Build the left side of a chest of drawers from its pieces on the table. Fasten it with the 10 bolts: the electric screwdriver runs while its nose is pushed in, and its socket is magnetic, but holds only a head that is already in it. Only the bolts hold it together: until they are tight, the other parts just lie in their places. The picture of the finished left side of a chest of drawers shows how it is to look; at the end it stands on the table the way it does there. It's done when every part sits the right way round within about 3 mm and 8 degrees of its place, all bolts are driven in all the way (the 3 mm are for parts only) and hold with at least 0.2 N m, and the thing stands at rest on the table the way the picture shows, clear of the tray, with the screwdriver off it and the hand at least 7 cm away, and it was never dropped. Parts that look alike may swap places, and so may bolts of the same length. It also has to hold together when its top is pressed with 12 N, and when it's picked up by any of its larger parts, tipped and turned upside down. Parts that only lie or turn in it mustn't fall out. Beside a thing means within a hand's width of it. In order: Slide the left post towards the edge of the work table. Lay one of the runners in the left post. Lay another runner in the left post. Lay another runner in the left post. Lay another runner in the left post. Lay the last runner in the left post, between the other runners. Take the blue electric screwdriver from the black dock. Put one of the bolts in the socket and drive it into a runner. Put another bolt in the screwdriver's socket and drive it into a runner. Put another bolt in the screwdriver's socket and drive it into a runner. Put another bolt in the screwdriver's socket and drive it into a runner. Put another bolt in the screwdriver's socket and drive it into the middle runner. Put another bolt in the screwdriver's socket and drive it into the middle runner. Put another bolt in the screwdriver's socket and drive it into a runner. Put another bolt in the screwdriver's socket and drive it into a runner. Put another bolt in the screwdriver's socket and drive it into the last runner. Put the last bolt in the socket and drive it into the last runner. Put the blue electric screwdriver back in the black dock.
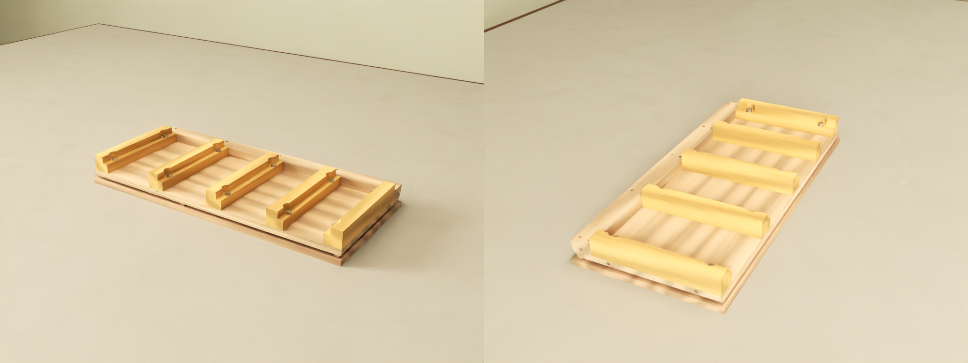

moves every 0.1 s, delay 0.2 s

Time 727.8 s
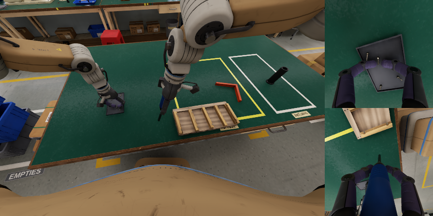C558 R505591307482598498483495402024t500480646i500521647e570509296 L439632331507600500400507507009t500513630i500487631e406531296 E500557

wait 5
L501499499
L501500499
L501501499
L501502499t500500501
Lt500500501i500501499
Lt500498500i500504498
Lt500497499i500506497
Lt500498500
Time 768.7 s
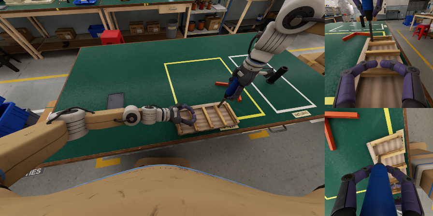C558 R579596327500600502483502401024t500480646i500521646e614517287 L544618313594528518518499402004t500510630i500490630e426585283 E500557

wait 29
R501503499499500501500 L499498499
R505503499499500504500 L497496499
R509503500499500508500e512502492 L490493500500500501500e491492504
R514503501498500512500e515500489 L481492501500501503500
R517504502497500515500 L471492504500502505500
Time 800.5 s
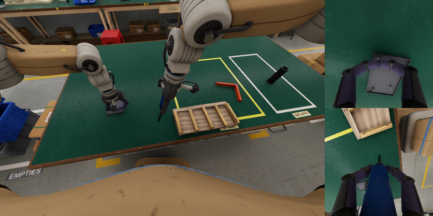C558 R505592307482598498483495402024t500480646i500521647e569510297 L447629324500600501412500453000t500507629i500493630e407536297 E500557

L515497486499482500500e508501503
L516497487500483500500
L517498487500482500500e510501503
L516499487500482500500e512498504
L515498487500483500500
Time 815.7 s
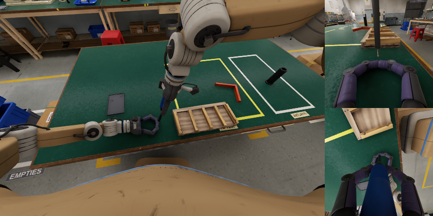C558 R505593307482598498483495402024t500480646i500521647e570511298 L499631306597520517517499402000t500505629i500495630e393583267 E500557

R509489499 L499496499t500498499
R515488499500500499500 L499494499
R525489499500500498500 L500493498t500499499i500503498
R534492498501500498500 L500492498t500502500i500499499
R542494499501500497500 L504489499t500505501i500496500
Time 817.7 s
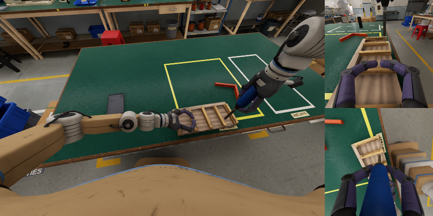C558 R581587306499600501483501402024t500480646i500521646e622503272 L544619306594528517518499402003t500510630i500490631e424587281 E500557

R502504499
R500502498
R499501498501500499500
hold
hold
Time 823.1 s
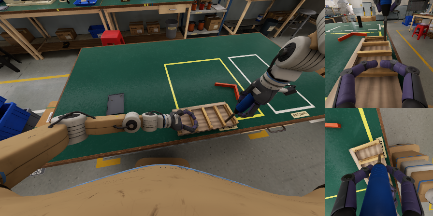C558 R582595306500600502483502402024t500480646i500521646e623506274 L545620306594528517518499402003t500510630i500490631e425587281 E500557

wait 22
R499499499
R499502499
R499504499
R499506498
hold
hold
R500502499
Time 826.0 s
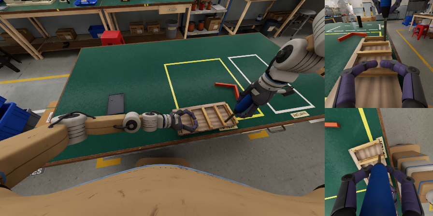C558 R583596306501600502483502402024t500480646i500521646e623507275 L545620306594528518518500402003t500510630i500490631e426588281 E500557

hold
hold
R499502498
hold
R499503498
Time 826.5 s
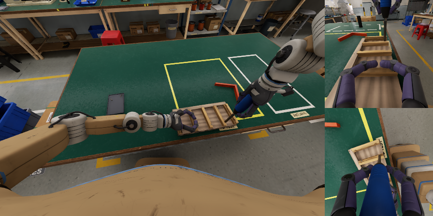C558 R583596306500600502483502402024t500481646i500521646e623507275 L545620306594528517518499402003t500510630i500490631e426587281 E500557

hold
hold
hold
hold
hold
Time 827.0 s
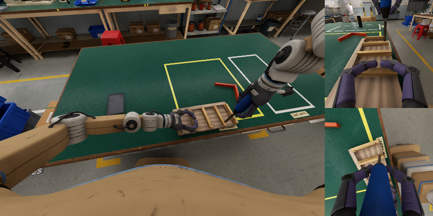C558 R583596306501600502483502402024t500481646i500521646e623507275 L545620306594528517518499402003t500510630i500490631e426587281 E500557

hold
hold
hold
hold
R500503498
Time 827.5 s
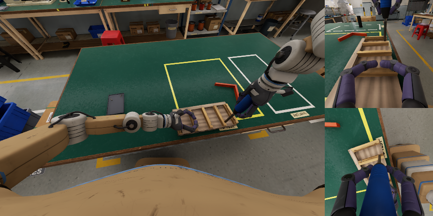C558 R583596306501600502483502402024t500481646i500521646e623507275 L545620306594528517518499402003t500510630i500490631e426587281 E500557

hold
hold
hold
hold
hold
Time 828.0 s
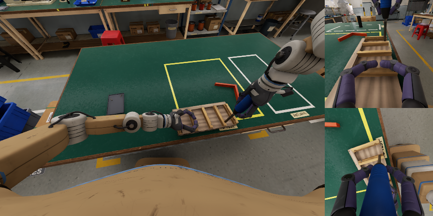C558 R583597306500600502483502402024t500481646i500521646e623508275 L545620306594528517518499402003t500510630i500490631e426587281 E500557

hold
R499503499
hold
hold
hold
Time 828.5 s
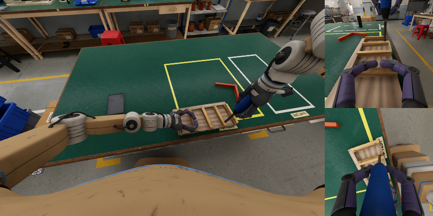C558 R583597306501600502483502402024t500481646i500521646e623508275 L545620306594528517518500402003t500510630i500490631e426587281 E500557

hold
hold
hold
hold
R500503498
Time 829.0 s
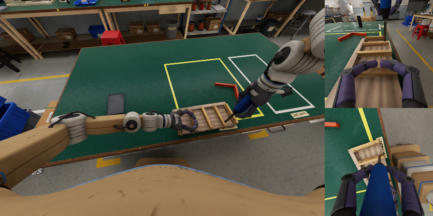C558 R583597306501600502483502402024t500481646i500521646e622508275 L545620306594528517518499402003t500510630i500490631e426587281 E500557

hold
hold
hold
hold
hold
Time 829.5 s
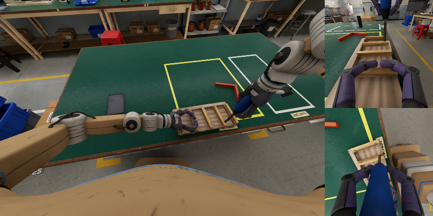C558 R583597306500600502483502402024t500481646i500521646e623508275 L545620306594528517518499402003t500510630i500490631e426587281 E500557

hold
R499503498
hold
hold
hold
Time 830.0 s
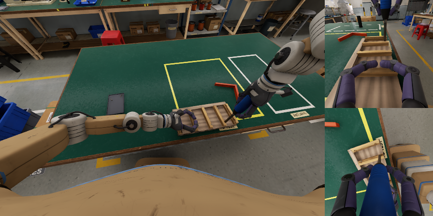C558 R583597306500600502483502402024t500481646i500521646e623508275 L545620306594528517518499402003t500510630i500490631e426587281 E500557

hold
hold
hold
R500503498
hold
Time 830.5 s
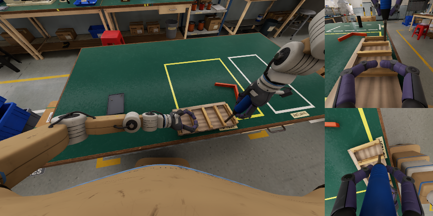C558 R583597306501600502483502402024t500481646i500521646e623508275 L545620306594528517518499402003t500510630i500490631e426587281 E500557

hold
hold
hold
hold
hold
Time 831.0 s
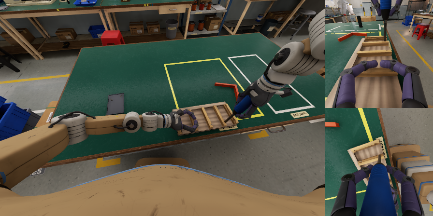C558 R583597306500600502483502402024t500481646i500521646e623508275 L545620306594528517518499402003t500510630i500490631e426587281 E500557

hold
R499503498
hold
hold
hold
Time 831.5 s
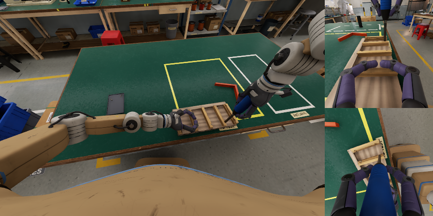C558 R583598306500600502483502402024t500481646i500521646e623508275 L545620306594528517518500402003t500510630i500490631e426587281 E500557

hold
hold
hold
Re512544509
hold
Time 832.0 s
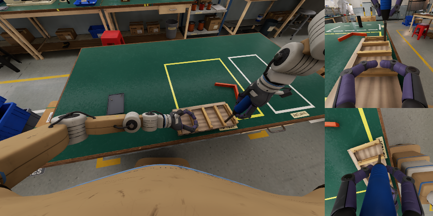C558 R583598306501600502483502402024t500480646i500521646e623508275 L545620306594528517518499402003t500510630i500490631e426587281 E500557

hold
Rt500527486
hold
hold
hold
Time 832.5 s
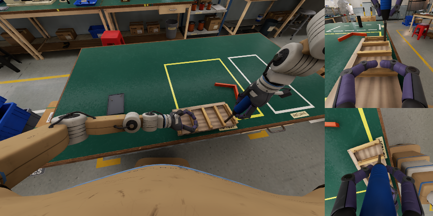C558 R583598306501600502483502402024t500480646i500521646e626519277 L545620306594528517518500402003t500510630i500490631e426588281 E500557

hold
hold
hold
hold
hold
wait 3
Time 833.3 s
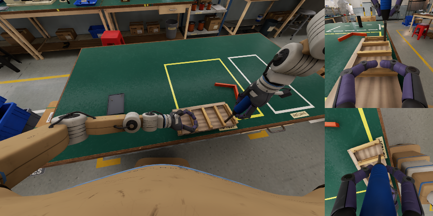C558 R583598306500600502483502402024t500480646i500521646e626519277 L545620306594528517518499402003t500510630i500490631e426588281 E500557

hold
hold
hold
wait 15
R502502499499500503500 L497497499
R506503500499500506500e510504489 L495495499
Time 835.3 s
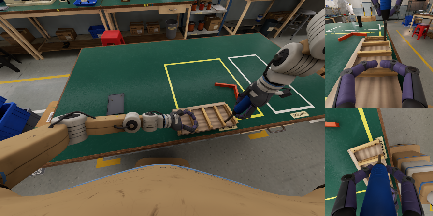C558 R583598306500600502483502402024t500480646i500521646e626519277 L545620306594528517518499402003t500510630i500490631e426588281 E500557

R510503500498500510500 L488493501500501502500
R514503501497500514500e519507477 L478492505500501504500
R516504501497500515500e518506476 L468491509499501505500
R517505501497500516500 L458492512499502507500
R515505501498500515500 L452494514499503509500
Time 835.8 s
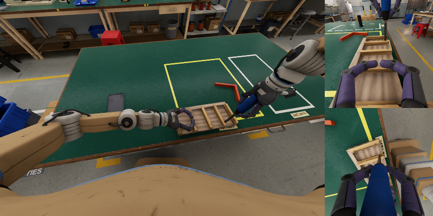C558 R587598307483599498483495402024t500481646i500521646e634521267 L538618308593532517518500402003t500510630i500490631e417583283 E500557

R513504501498500512500 L450494515498503509500e467469508
R509501500498500508500 L448495516498504509500
R503496499499500504500 L449496516498504510500
R500492498 L448496515499504512500
R499489498 L449495513499506514500
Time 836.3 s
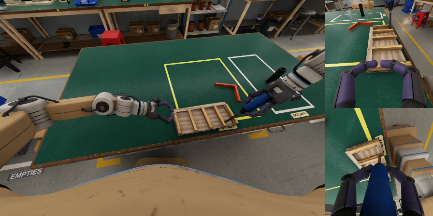C558 R594599308462592494485488402024t500480646i500521646e638525261 L512615316588547511513500401003t500510630i500490631e399568285 E500557

R498486498501500498500e498490501 L448495511499509519500
R496484498501500496500 L448497509500511524500
R496485498 L449498505502514529500
R497488499e496491502 L448499502503517533500e519452521
R494487500500500499500 L447498500505520536500
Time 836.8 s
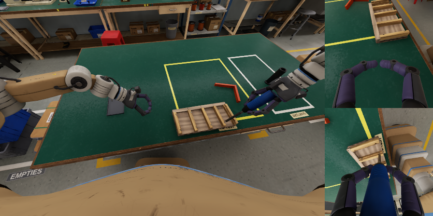C558 R593594308465593495485489402024t500480646i500521646e638522261 L485616322568573501498502400003t500510630i500490631e394549289 E500557

R490485499e494487505 L447498500507521535500t500501500
R481485498500500499500 L449498504509521532500
R473488498500500499500 L452501509509520526500t500501500i500499500e523472507
R467491498500500498500e489490513 L455505517508519519500
R463493498 L459507525507518512500t500502500i500498500
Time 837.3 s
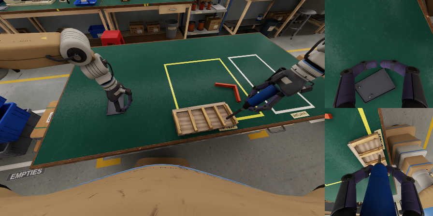C558 R587587308466594495484489402024t500480646i500521646e634516263 L456616323514599497461503408004t500511630i500490631e404528296 E500557

R460494498501500498500 L459511530506517507500
R461496498 L460514532506515504500i500498500
R461496499500500499500 L464512530505513502500
R462495500500500499500 L470509526505511501500e501504501
R462495499500500498500 L479505519504508501500
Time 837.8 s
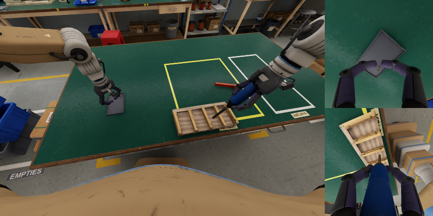C558 R567585307470595496484491402024t500480646i500521646e626511272 L434622338499600507434505425008t500513630i500488631e403528295 E500557

R463495498501500498500 L487502512503506501500
R464496498 L493502506
R464495498501500499500e470495515
R464495498501500498500 L500499499
R464495498
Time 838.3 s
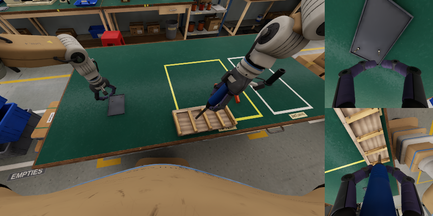C558 R547585307474596496483492402024t500480646i500521646e611507284 L425626347499599512426507433009t500513630i500487631e404531295 E500557

R463494499501500499500
R464496498501500498500
R463496498 L500499499
R462495498500500499500
R462496498500500498500e459494506
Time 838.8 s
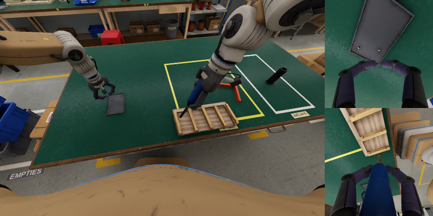C558 R527582307478598497483494402024t500480646i500521646e592502291 L425624346499599512426507433009t500513630i500487631e403529295 E500557

R464497499
R469500499501500499500
R477505498
R485510498501500500500
R493514498
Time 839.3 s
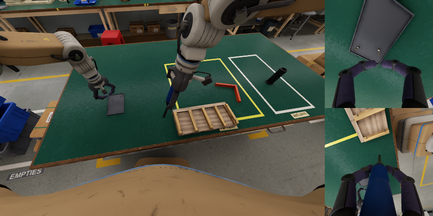C558 R508582306481598497483494402024t500480646i500521646e573502293 L425625346499599512426507433009t500513630i500487631e404529295 E500557

R498515499
R500515499
R501511499
R501506499
R501502499
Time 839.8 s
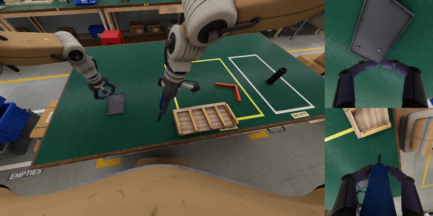C558 R505591306481598498483494402024t500480646i500521646e570507295 L425625346499599512426507433009t500513630i500487631e404529295 E500557

hold
hold
hold
hold
hold
hold
hold
hold
hold
hold
hold
hold
hold
hold
hold
hold
hold
hold
hold
hold
hold
hold
hold
hold
hold
hold
Rt500527487
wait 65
L501499498499500501500
L502502497497501502500
L503506497494502503500
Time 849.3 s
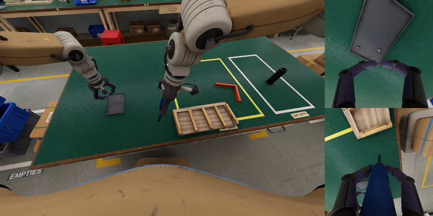C558 R504593306481598498483495402024t500480646i500521646e570507296 L425625346499599512426507433009t500513630i500487631e404530295 E500557

L504511497490504504500
L505513497490504504500
L505512497492503503500
L503509497496501502500
L502504497499500501500
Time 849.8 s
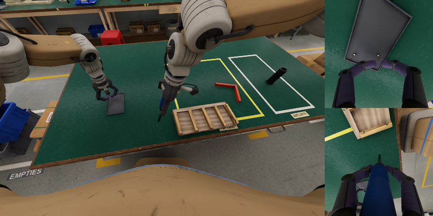C558 R504593306481598498483495402024t500480646i500521646e569507296 L427631345494600498422494437009t500513630i500487631e419536300 E500557

L501502497
L501500498500500500500
hold
L500498498
hold
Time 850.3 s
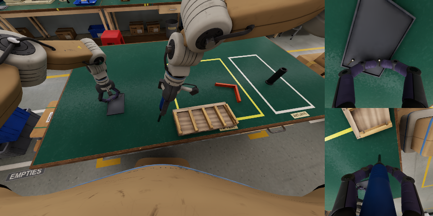C558 R504593306481598498483495402024t500480646i500521646e569507296 L427633345493600495422491438008t500513630i500488630e421538301 E500557

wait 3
L501499498
L501500498i500499501
L501501498
L500502497
L500502497t500499500i500500501
L500502497t500497499i500503499
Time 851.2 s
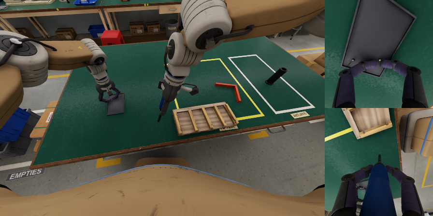C558 R504593307481598498483495402024t500480646i500521646e569507296 L427633345493600495422491438008t500513630i500489629e421538301 E500557

Lt500496499i500504499
hold
Li500503500
Lt500499500
L500501497t500499500i500502500
Lt500498500
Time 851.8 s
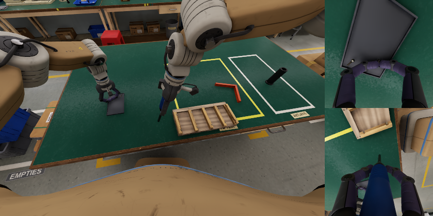C558 R504593306481598498483495402024t500480646i500521646e569507296 L427634345493600495422491438000t500509628i500493627e422538301 E500557

L500502497
Li500502500
hold
L500501497
hold
